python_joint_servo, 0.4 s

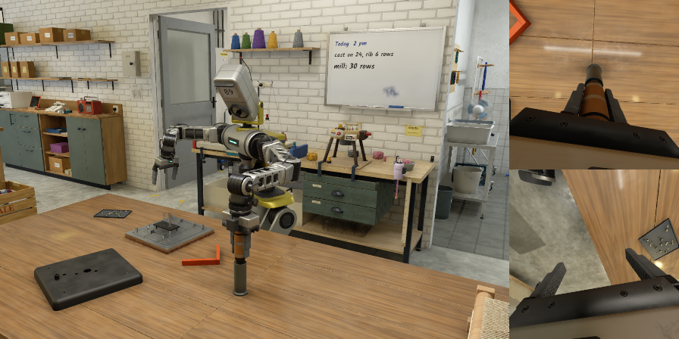R joints 87 56 -87 125 78 -102 135, 375 -242 145, 11 -23 -97, 92 40 0, 110. L joints 75 77 -69 52 83 -92 -5, 388 650 137, 0 1 -100, -36 93 0, 36. Torso joints 357. Base. Camera 879 1676 666, -45 -86 -24, -89 46 0
right.servo_j([1.513, 0.971, -1.519, 2.188, 1.366, -1.781, 2.356])
right.gripper.move(0.110)
left.servo_j([1.312, 1.335, -1.213, 0.902, 1.453, -1.612, -0.082])
left.gripper.move(0.036)
torso.move(0.357)
base.move(0.000, 0.000, 0.000)

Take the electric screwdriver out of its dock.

right.servo_j([1.512, 0.972, -1.519, 2.188, 1.365, -1.781, 2.356])
left.servo_j([1.413, 1.326, -1.171, 0.897, 1.384, -1.735, -0.090])
left.gripper.move(0.000)
